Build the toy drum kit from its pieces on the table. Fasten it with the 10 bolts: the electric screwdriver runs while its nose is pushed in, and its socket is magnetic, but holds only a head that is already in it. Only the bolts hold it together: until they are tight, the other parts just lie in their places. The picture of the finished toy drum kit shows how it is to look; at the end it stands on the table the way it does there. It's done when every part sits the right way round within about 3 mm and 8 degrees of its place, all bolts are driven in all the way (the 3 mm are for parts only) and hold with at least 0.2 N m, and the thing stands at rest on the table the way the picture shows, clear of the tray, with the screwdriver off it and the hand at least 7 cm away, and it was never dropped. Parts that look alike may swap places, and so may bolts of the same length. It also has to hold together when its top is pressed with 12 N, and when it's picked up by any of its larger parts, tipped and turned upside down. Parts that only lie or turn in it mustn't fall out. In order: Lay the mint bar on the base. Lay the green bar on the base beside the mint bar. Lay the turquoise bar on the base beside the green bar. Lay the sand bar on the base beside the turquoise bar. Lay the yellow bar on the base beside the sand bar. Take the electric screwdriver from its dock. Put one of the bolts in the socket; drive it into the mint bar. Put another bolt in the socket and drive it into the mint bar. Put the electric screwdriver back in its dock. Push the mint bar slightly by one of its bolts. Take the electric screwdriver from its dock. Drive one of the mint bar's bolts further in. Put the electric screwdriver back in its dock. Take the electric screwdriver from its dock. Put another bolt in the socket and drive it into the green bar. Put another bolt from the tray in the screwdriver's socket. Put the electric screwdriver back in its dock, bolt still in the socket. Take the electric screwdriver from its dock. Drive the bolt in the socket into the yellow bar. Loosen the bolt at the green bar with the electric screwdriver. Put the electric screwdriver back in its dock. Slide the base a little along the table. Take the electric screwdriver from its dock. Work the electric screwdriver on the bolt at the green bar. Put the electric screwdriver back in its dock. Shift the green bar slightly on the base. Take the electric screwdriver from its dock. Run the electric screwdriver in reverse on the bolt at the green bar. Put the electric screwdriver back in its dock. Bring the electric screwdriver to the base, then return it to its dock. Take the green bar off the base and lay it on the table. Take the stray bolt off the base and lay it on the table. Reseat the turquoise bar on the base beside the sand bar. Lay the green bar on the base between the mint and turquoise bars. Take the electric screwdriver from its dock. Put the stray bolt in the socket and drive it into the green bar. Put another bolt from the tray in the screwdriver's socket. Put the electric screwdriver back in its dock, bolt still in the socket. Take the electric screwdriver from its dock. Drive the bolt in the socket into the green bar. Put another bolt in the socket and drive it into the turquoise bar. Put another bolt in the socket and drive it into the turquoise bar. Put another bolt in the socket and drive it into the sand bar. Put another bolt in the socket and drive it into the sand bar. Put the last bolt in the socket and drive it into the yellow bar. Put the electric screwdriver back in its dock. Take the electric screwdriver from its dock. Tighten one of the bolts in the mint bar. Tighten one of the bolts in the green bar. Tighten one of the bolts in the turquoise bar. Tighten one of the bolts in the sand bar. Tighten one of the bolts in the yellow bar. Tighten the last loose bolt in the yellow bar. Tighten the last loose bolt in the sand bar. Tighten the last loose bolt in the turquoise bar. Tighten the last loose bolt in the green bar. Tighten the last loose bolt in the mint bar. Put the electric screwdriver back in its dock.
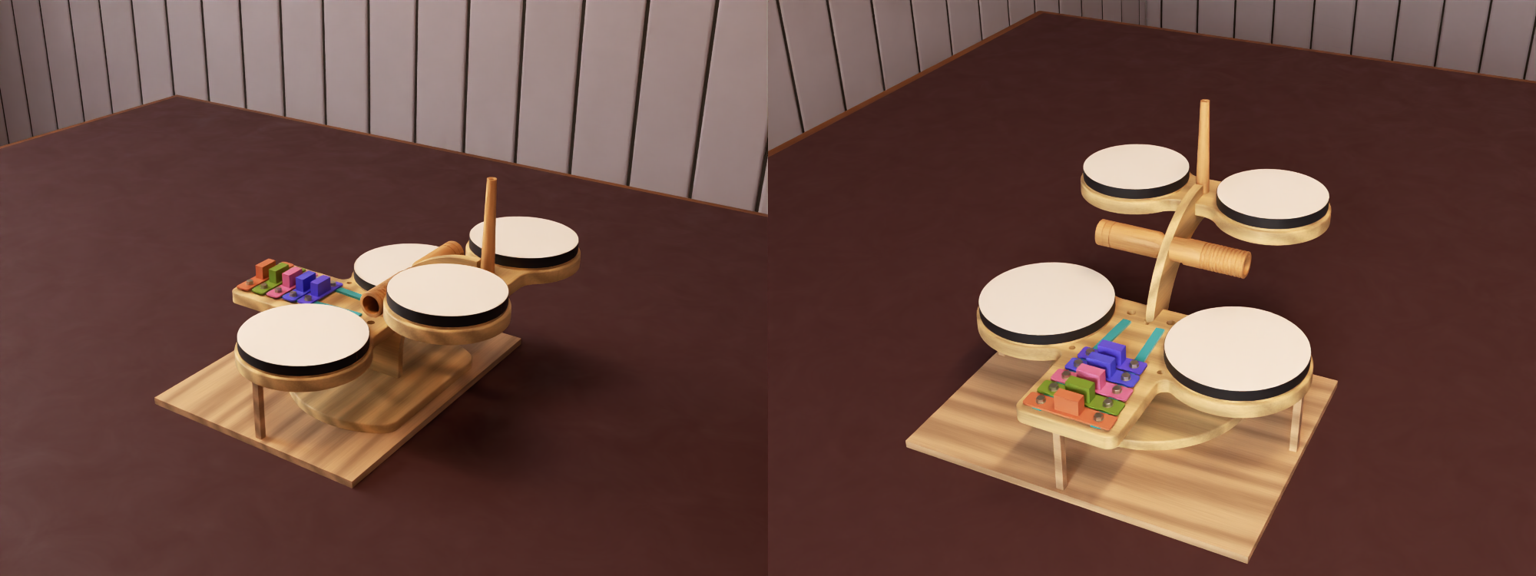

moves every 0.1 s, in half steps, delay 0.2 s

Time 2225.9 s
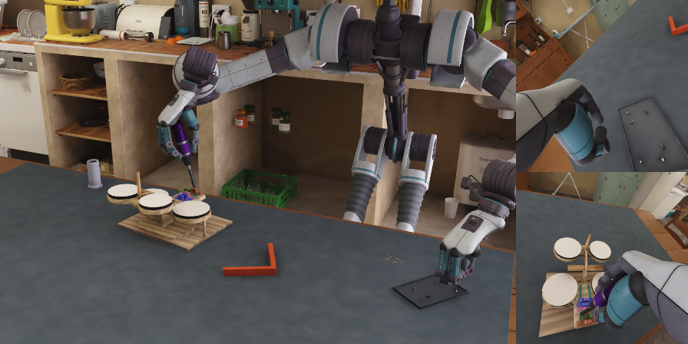C521 R446643658523597498409521465025t522534653i534580654m509580654e447625775 L609678540500600500578500563000t524456634i527428636m509446593e719626626

Rt502524493
hold
hold
hold
hold
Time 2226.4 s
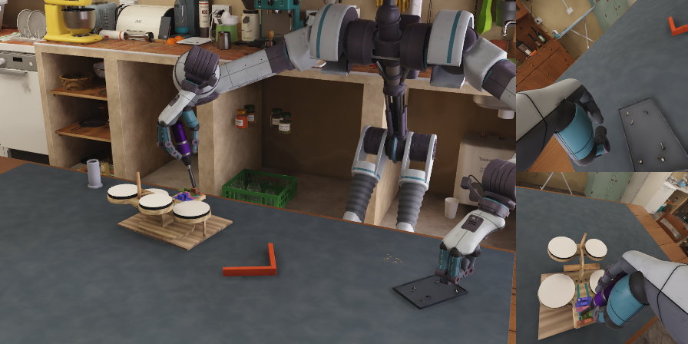C521 R446643658522598499407521469025t522534653i534580654m509580654e447625774 L609678541500600500578500563000t524456634i527428636m509446593e719626626

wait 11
Rt503523493
hold
hold
Rt502524493
hold
hold
